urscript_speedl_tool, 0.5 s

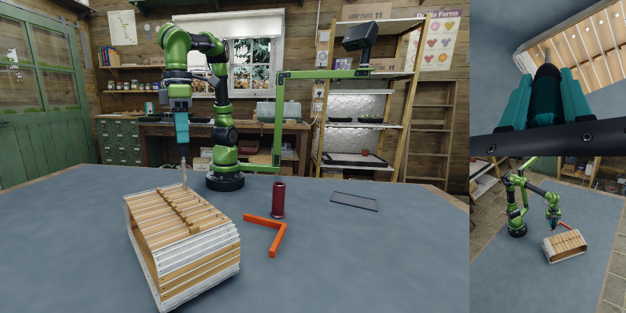R -133 94 541, 2 100 0, 32 -1 -95, 31. Camera 366, 0 26 97, 100 0 0

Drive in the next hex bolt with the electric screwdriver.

speedl(in_tool([-0.001, 0.000, 0.006, 0.00, 0.00, 0.00]), a=5)
rq_move(254)
